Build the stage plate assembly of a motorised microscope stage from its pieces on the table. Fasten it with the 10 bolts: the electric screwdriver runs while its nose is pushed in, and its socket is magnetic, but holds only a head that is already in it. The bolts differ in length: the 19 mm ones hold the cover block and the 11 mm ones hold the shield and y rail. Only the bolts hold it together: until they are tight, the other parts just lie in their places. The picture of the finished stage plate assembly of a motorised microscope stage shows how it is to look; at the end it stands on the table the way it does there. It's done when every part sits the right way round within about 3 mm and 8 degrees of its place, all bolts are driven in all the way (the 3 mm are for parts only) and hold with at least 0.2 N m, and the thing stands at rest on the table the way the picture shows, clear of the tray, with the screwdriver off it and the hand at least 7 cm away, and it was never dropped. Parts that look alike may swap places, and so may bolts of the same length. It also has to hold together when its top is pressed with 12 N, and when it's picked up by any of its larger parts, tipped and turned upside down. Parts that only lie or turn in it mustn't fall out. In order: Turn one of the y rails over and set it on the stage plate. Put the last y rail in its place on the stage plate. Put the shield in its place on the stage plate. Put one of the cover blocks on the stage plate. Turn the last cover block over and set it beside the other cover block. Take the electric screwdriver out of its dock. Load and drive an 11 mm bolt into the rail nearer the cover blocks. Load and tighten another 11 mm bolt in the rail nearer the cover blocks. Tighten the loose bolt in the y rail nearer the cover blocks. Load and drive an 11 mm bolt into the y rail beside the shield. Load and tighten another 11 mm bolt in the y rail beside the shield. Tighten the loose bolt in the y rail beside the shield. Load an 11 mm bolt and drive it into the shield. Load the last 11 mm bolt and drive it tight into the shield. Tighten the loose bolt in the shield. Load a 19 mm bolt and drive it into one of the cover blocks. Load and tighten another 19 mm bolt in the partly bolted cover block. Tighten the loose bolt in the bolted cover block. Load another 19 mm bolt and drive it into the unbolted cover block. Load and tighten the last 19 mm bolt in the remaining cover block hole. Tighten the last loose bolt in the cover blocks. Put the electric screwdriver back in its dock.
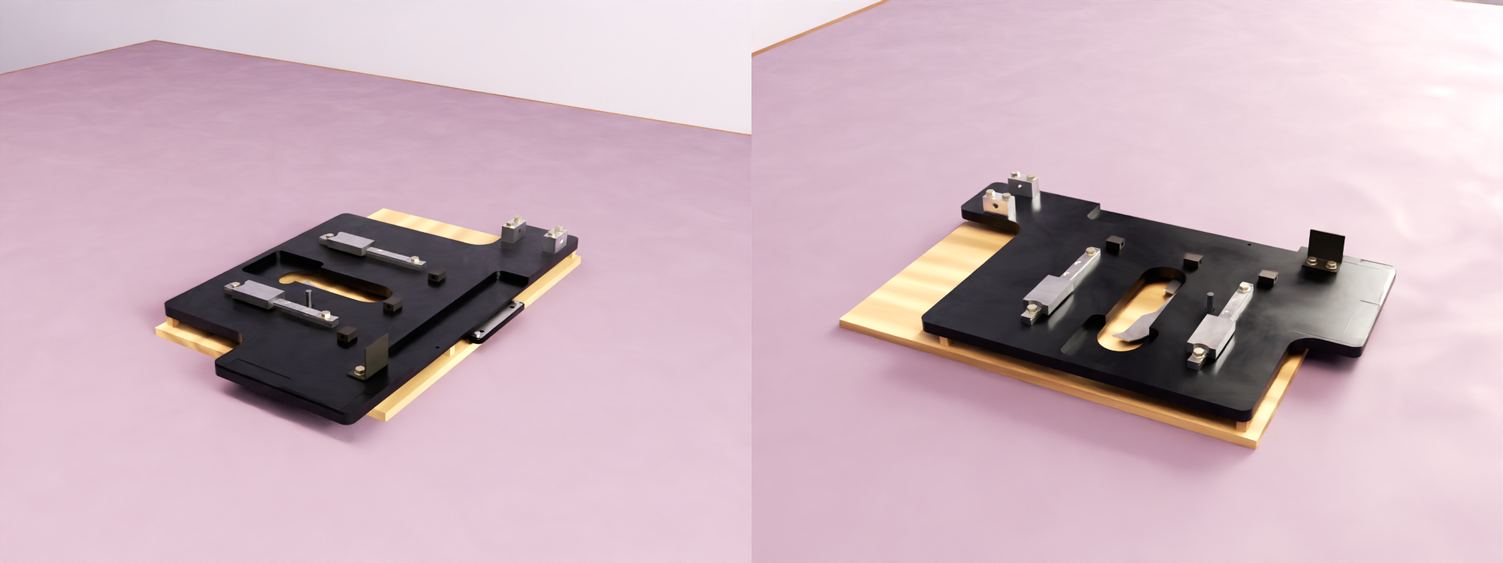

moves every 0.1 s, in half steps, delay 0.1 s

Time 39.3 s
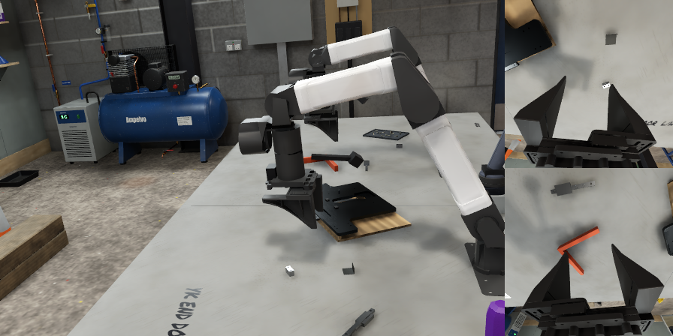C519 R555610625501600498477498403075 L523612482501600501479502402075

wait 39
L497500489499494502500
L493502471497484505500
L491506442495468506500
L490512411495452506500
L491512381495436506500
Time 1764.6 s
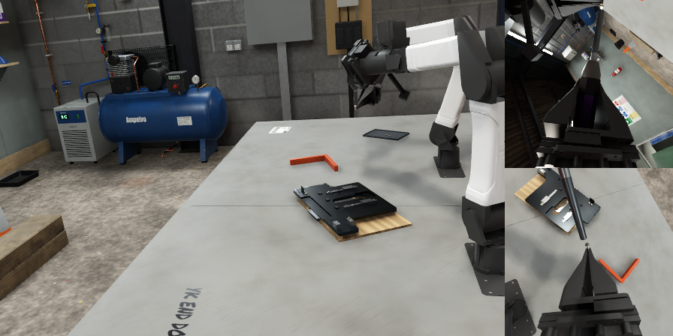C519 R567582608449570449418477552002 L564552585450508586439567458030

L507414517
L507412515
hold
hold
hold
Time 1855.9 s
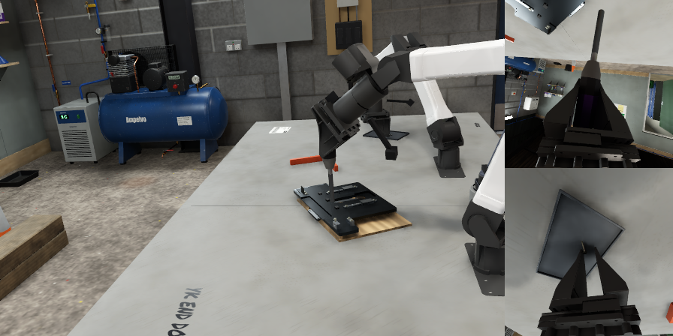C519 R614634703500600496490496401013 L533584514435560547447508416030

R499522502498500501496
hold
hold
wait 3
R498522499496500499504
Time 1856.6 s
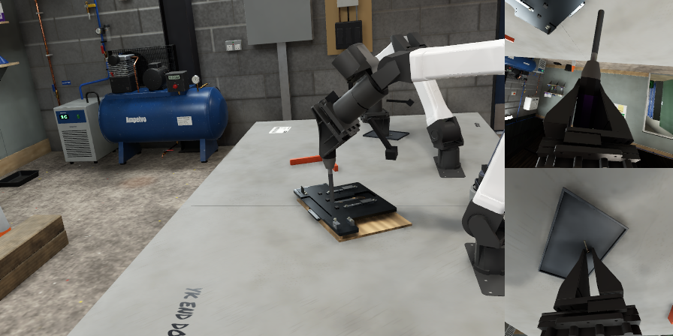C519 R614634704500600497490497401012 L533584514435560547447508416030

hold
R499522502
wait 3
R499522502498500501503
R499522502498500501503
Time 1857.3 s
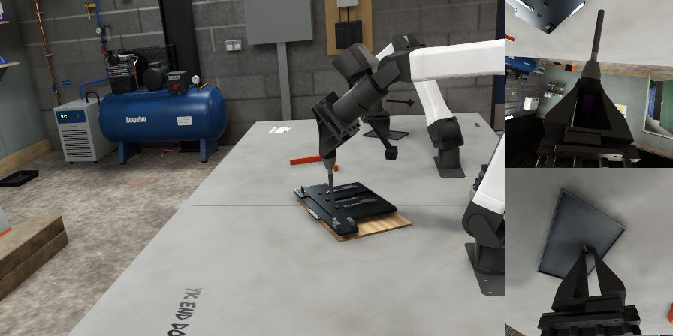C519 R614634703500600496490496401017 L533584514435560547447508416030

R499522504500500500496
hold
R499522502
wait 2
R501508502498502501500
R502472501502510501503
R506438498505526503496
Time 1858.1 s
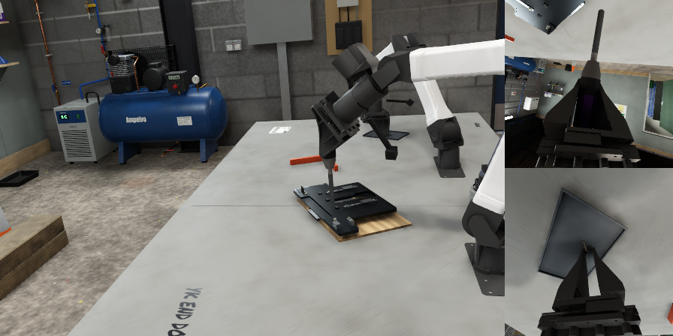C519 R614634703500600496490496401014 L533584514435560547447508416030

R511426488507556502500
R515422479509590502500
R515426468508622500500
R513432461506644500500
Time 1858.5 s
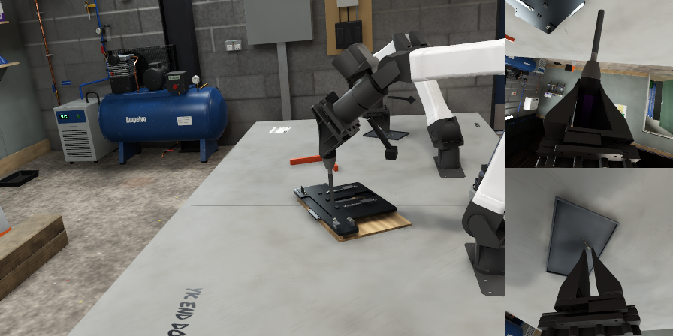C519 R615630702499600498471497404010 L533584514435560547447508416030

R507440460506658498500
R501448462505666496500
R497456461503670495500
R492466467502672493500
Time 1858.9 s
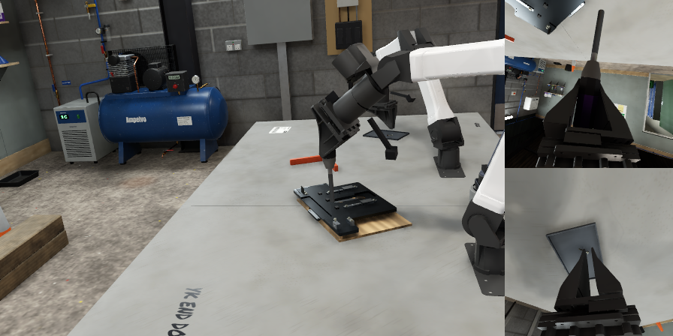C519 R617625696499600497420498440010 L533584514435560547447508416030

R488474483503672497500
R487484498503672497500
R486498510503672497500
R489506524504672499500
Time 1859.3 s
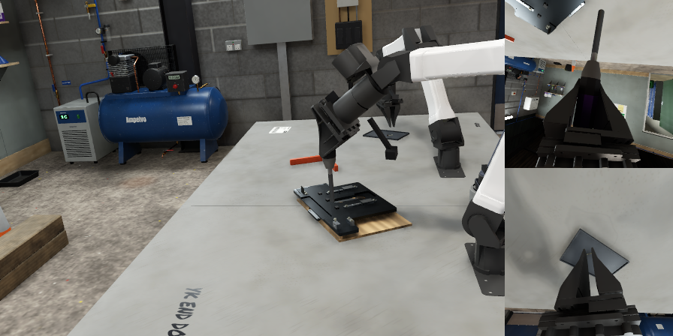C519 R616623694499600498400499508010 L533584514435560547447508416030

R491514534506672498500
R497516545508668498500
R503514551510660497500
R507510557510648497500
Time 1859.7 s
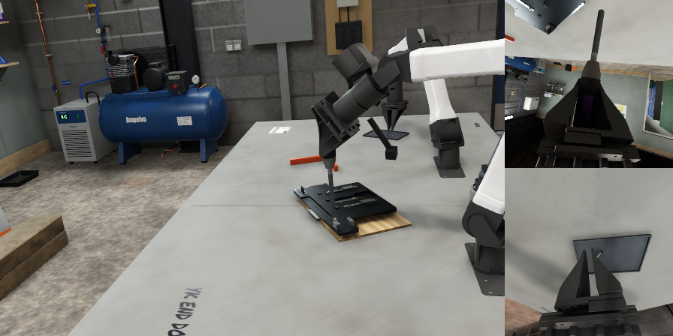C519 R615627696499600496430502571010 L533584514435560547447508416030

R510504555510632499500
R513500550510616499500
R517498543510598499500
R517494535510580499500
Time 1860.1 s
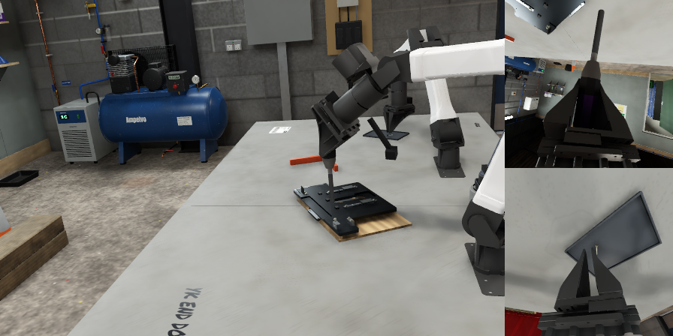C519 R616630701499600497478502598010 L533584514435560547447508416030

R514492527508560500500
R513490523508544500500
R512488517508530500500
hold
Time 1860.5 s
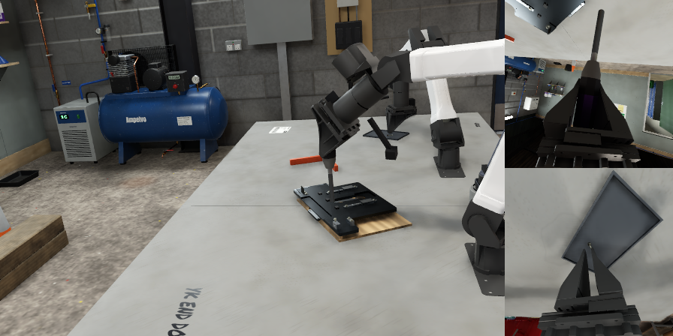C519 R617631704499600498504502600010 L533584514435560547447508416030

hold
hold
hold
hold
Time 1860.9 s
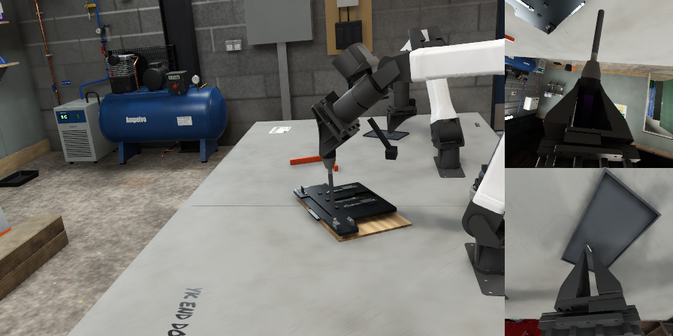C519 R617631704499600498509502600010 L533584514435560547447508416030

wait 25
R507494508506500500500
R506508513504492499500
R507514515504484499500
R506518513502478499500
R506520513502476499500
R507520515502476499500
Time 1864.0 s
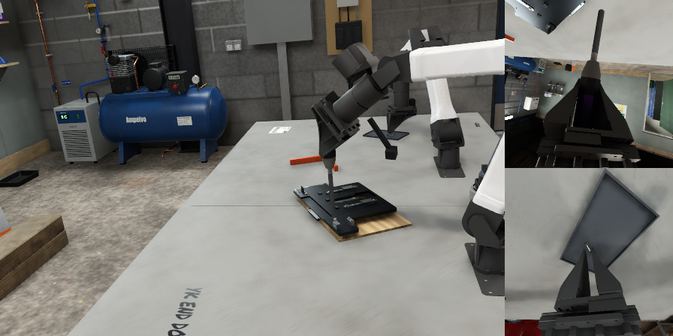C519 R617631705499600499506501600010 L533584514435560547447508416030

R507518517504476499500
R508514519504476499500
R508512519506480498500
R508510519504482499500
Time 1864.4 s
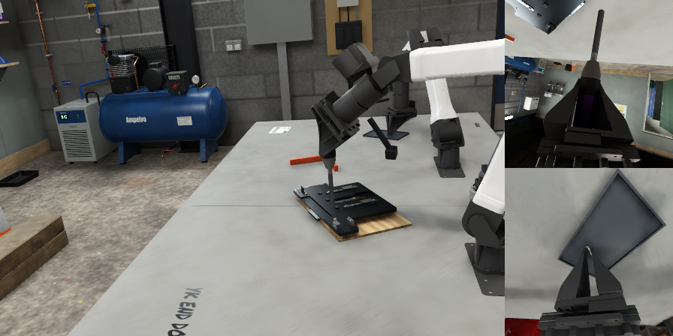C519 R617633704499600498496502600010 L533584514435560547447508416030

R509510516504486499500
hold
R509510516504492499500
R508510514504492499500
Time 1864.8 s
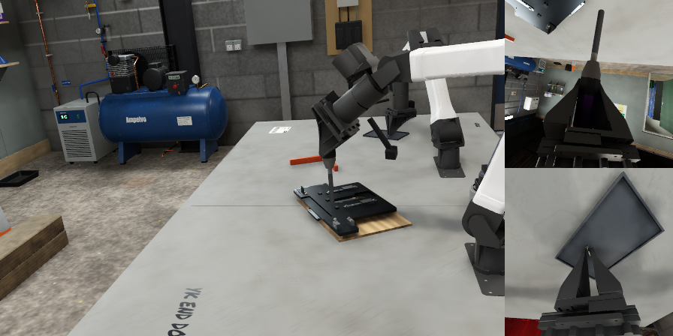C519 R617633705499600499489501599010 L533584514435560547447508416030

hold
hold
R508510514502496499500
hold
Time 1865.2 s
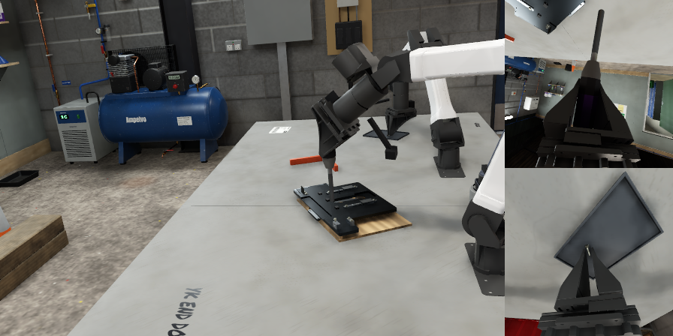C519 R617633705499600499487500599010 L533584514435560547447508416030

hold
hold
hold
hold
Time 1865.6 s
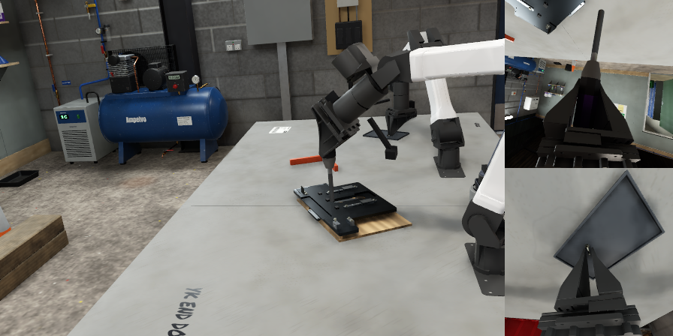C519 R618634705499600499486501599010 L533584514435560547447508416030

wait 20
R504510507500500500500
R502516499496500499500
R501520496494500500500
R501522496494500500497
R501524496494500500506
R501524498494500500497
R501524498494500500497
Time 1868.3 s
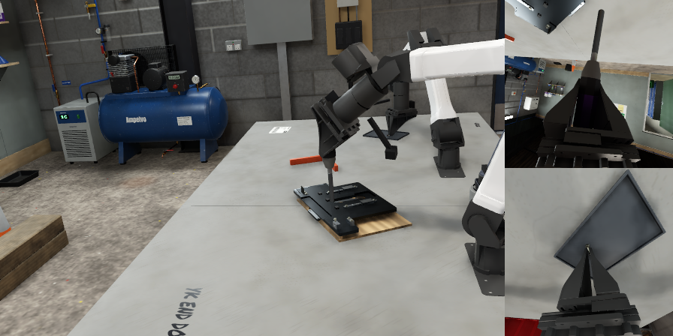C519 R618634705498600498486501599006 L533584514435560547447508416030

hold
hold
hold
hold
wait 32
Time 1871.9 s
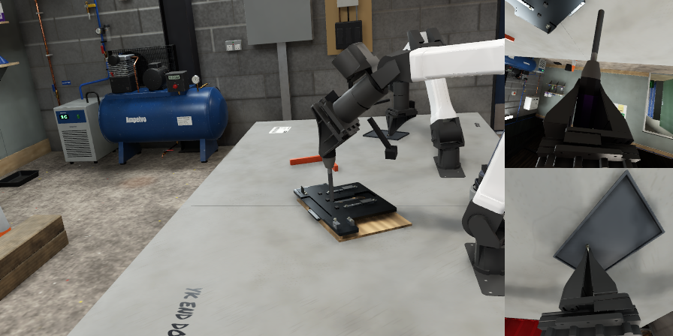C519 R618634705498600499486501599002 L533584514435560547447508416030

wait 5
R501512498496500499500 L488462516508502512500
R496474501502500499500 L482444539517500516500
R486434502507498502500 L477422563527498521500
R465404496509496508500 L480402594537500524500
R440382482508492514500 L480380621548500527500
R408382452506484521500 L483362639559502528500
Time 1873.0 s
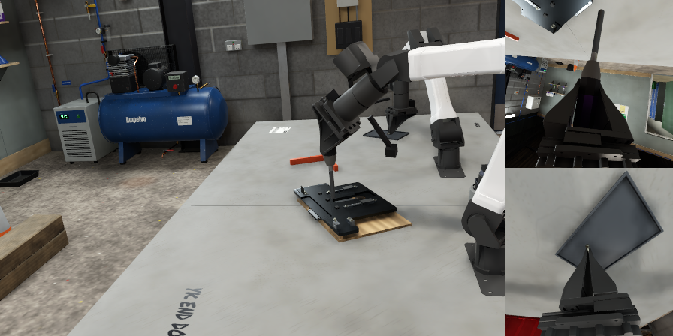C519 R616631704498600498485501599002 L534583520436558550445510417030

R382396421502478527500 L488352648566502526500
R371414399497474530500 L501350650571502520500
R374430388493472531500 L515348652574502517500
R383438381489472533500 L529342652577504512500
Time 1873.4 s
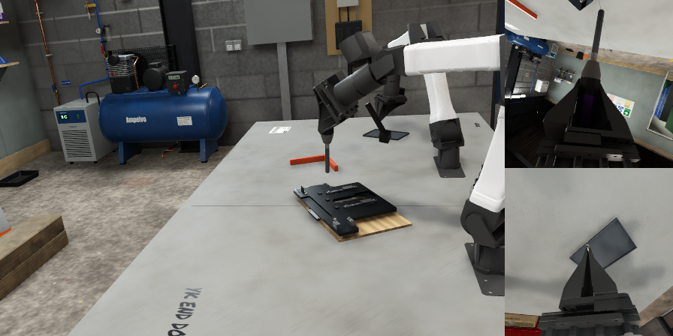C519 R602617698489599503474495596002 L536573537436545562441523423030

R389438381491472532500 L539336651578506510500
R395436379491472534500 L550330646580506507500
R399432374491470534500 L556326636580506503500
R406430368490470534500 L563328625582508500500
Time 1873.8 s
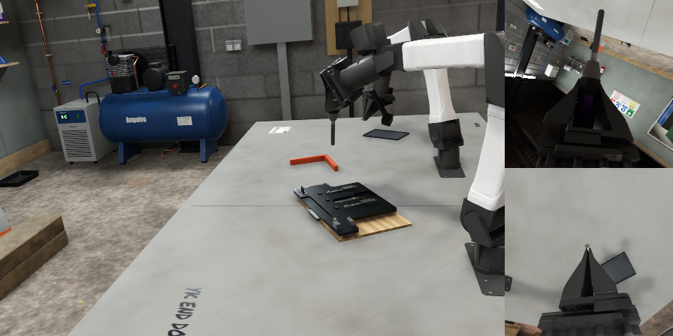C519 R587611683477597497460493592002 L544563556440531574438540433030

R413430365490470534500 L568332615580508497500
R422432360487468533500 L569336603577510493500
R431434356485468534500 L567348591572508491500
R440436349483468532500 L560386582560506492500
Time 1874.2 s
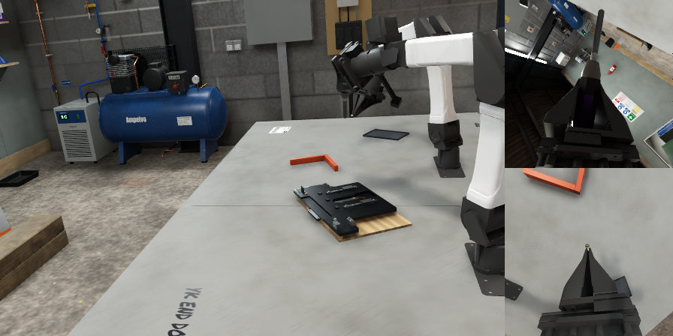C519 R574602666465593491447488584002 L555553572447517583436557448030

R451438344480466531500 L549426573550502491500
R462440338480466531500 L533452561
R472440337478466532500 L517466549
R484442338478466530500 L502468535
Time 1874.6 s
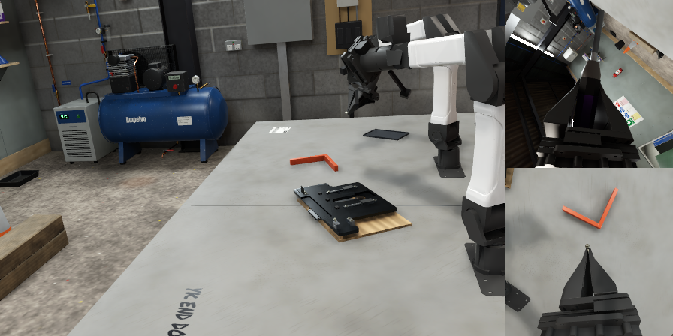C519 R567595646455587479435485574002 L564550581451509587437566458030

R493444344475466528500 L497466524
R500448354475466526500
R505452363475468522500 L495456512
R511456378477472520500
